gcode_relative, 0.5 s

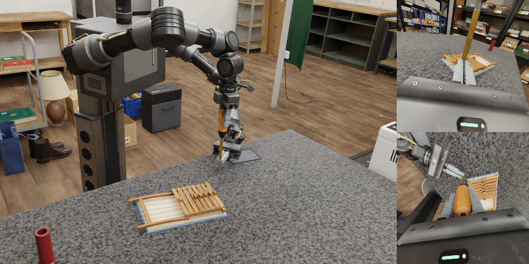R 541 -40 273, -2 -3 -100, 78 -62 0, 31. L 539 -32 101, 17 -98 0, -98 -17 0, 3. Base. Camera 1051 -1158 829, -43 79 -44, 86 50 5

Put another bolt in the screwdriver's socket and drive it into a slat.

T1 G91 G1 X-0.7 Y0.3 Z1.6 A0.0 B0.0 C0.0 S0.0
T2 G91 G1 X-0.4 Y-0.4 Z0.2 A0.0 B0.0 C0.0 S3.4
